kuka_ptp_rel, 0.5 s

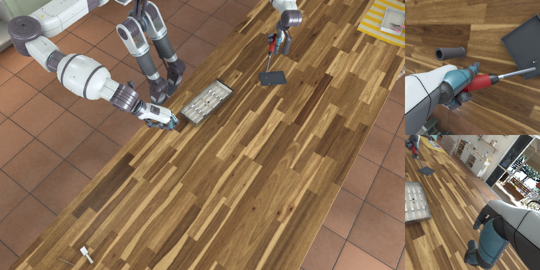R joints 70 96 -65 104 109 -44 -31, 558 -581 284, 0 0 -100, 86 51 0, 17, tips 25 32 133, 26 85 135, 9 55 93. L joints 85 49 -87 88 88 -101 88, 583 280 114, -73 -36 -58, -23 -68 70, 0, tips 85 -117 98, 31 -41 84, 7 -42 71. Torso joints 522. Base. Camera 1125 -1093 1469, -30 42 -86, 82 58 0

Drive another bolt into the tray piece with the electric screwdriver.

R: PTP_REL {A1 0.00, A2 -0.09, A3 0.02, A4 -0.09, A5 -0.03, A6 -0.06, A7 0.01}
L: PTP_REL {A1 -7.62, A2 6.13, A3 4.27, A4 9.95, A5 10.67, A6 13.89, A7 29.56}
